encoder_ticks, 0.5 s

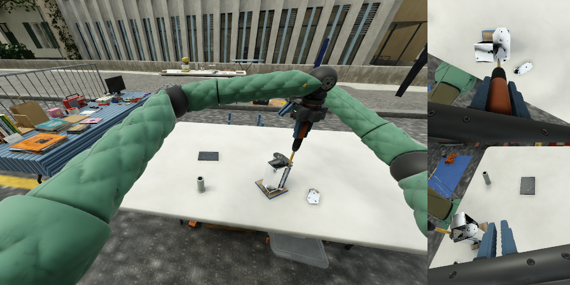R joints 79 37 -57 67 -63 104 -77, 915 -248 373, -30 64 -71, 91 42 0, 10. L joints 97 2 -84 86 -83 96 102, 702 -273 369, 0 -1 -100, 30 -96 1, 30. Torso joints 658. Base. Camera 155 7 675, 82 12 -56, 14 -99 -1
2942,2467,1395,2815,1330,3229,1174,10,3155,2071,1097,3027,1102,3142,3208,30,658,0,0,2048

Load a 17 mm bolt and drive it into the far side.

2942,2467,1395,2815,1330,3229,1174,10,3156,2068,1092,3026,1099,3145,3209,0,658,0,0,2048
